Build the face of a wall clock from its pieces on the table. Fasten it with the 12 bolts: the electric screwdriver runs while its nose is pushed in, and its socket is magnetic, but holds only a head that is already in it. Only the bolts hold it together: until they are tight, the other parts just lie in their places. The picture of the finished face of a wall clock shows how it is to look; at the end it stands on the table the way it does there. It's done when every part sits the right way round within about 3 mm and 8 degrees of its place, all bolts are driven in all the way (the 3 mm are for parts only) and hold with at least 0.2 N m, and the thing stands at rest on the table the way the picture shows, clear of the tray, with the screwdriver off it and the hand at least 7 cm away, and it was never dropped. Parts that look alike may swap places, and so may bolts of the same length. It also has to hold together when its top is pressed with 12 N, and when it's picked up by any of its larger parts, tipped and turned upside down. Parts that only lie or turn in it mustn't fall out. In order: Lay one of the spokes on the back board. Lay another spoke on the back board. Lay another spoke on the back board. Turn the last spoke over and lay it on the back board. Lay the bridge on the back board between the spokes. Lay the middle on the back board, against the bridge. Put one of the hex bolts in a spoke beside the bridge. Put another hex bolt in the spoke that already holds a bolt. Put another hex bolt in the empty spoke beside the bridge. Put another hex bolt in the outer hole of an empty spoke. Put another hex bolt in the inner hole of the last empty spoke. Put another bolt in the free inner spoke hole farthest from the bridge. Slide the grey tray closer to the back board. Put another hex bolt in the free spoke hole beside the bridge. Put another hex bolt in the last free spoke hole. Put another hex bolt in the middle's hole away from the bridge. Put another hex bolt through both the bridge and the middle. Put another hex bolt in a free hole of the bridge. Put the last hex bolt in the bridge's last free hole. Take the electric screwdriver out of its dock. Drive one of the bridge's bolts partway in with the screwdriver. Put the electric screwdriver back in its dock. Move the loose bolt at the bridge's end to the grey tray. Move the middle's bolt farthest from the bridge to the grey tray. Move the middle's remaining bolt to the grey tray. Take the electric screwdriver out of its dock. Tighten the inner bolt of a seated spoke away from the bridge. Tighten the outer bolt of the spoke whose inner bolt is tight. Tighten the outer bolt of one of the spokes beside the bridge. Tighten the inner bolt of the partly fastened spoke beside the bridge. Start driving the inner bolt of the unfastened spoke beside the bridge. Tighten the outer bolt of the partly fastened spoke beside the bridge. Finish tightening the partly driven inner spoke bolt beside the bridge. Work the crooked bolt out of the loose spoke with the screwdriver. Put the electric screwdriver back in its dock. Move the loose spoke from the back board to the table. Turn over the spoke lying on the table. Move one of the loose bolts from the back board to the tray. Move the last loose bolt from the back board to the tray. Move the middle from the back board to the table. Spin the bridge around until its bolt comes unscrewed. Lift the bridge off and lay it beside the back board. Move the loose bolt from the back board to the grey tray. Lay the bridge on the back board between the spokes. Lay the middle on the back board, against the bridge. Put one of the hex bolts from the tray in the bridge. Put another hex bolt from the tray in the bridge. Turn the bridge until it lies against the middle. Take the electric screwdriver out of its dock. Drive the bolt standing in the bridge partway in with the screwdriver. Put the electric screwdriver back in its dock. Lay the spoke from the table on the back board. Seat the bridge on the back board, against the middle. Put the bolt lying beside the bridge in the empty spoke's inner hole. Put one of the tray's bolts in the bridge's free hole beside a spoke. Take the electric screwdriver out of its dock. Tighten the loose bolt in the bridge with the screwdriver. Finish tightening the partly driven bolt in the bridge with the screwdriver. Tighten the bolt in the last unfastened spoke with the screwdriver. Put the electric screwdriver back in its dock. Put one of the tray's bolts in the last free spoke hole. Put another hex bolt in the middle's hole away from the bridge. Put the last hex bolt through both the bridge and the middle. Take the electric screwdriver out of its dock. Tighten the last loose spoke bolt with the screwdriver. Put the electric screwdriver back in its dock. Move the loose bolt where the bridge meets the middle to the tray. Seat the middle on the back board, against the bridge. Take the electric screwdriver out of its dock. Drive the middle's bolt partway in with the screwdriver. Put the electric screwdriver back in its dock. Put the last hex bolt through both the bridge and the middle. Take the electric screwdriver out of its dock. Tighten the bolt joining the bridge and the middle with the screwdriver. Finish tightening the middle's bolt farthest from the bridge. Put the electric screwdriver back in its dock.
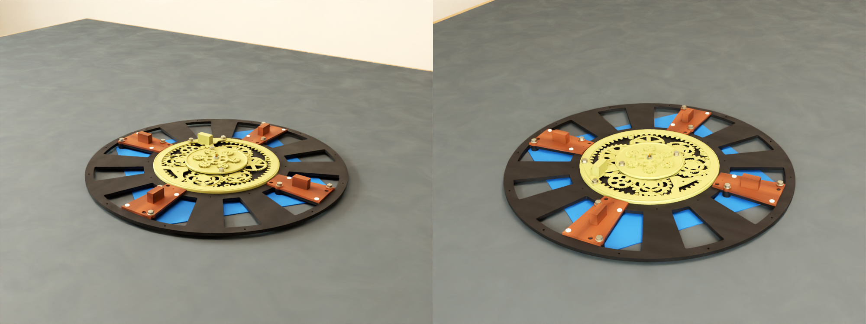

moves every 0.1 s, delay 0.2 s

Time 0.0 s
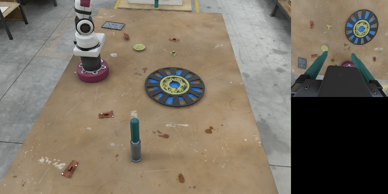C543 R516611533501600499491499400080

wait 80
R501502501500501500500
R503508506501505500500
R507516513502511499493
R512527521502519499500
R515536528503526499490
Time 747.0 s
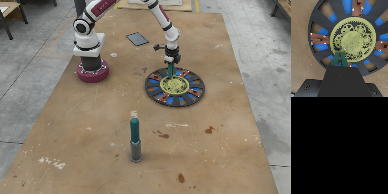C543 R536692495506600505448507415007

hold
hold
hold
hold
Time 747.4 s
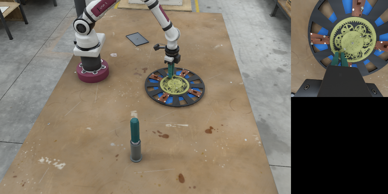C543 R536692495506600505448507415007

hold
hold
hold
hold
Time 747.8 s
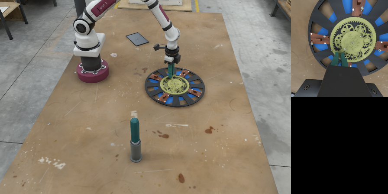C543 R536692495506600505448507415007

hold
hold
hold
hold
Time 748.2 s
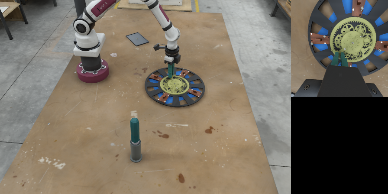C543 R536692495506600505448507415007

hold
hold
hold
hold
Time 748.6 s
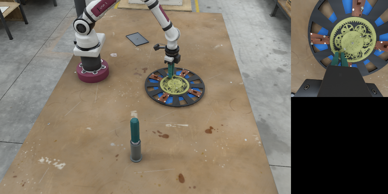C543 R536692495506600505448507415007

hold
hold
hold
hold
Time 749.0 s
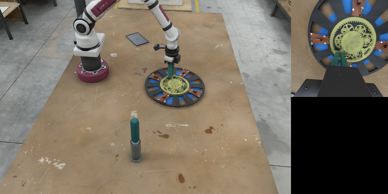C543 R536692495506600505448507415007

hold
hold
hold
hold
